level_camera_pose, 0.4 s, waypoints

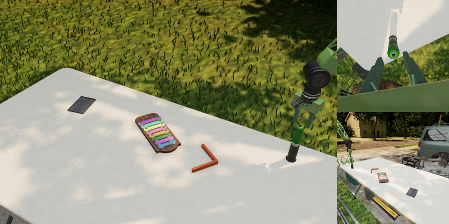R 579 915 1175, 0 100 0, -70 0 71, 50. Base. Camera 1123, 1 59 81, 100 -1 0
R645729544500600500430500571050 B500500500

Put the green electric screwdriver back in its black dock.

R645722544501600500430500571050
